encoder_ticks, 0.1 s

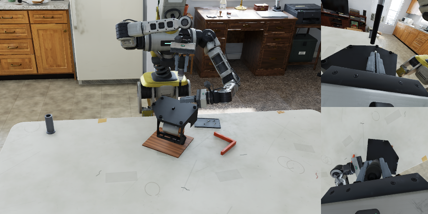R joints 117 13 -87 84 -84 101 -91, 471 -24 415, 31 -11 -94, -32 -95 0, 30. L joints 46 22 -40 76 -62 81 -74, 455 -4 242, -29 -93 -20, -95 30 0, 2. Torso joints 421. Base. Camera 1886 -377 1037, -85 16 -49, 17 99 3
3377,2192,1056,3001,1091,3200,1014,30,2575,2294,1598,2914,1343,2967,1204,2,421,0,0,2048

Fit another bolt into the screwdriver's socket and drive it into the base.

3381,2184,1066,3003,1100,3201,1011,0,2575,2295,1598,2914,1343,2968,1204,0,421,0,0,2048
